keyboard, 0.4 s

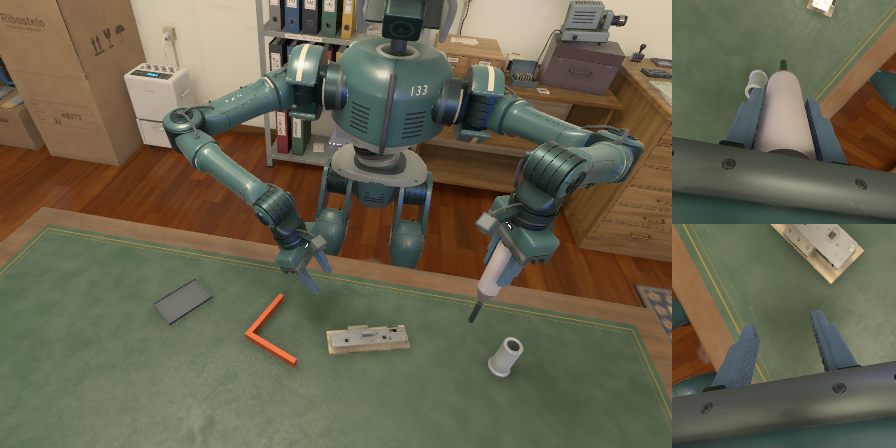R 4 682 559, 46 88 -9, -43 13 -89, 50. L 309 497 442, -2 100 1, -20 -1 98, 37. Base. Camera 796, 4 68 73, 100 -6 0

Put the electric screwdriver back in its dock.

R> a84 r9 w46 i5 e9 j11 L> d65 r7 s17 q19 x10
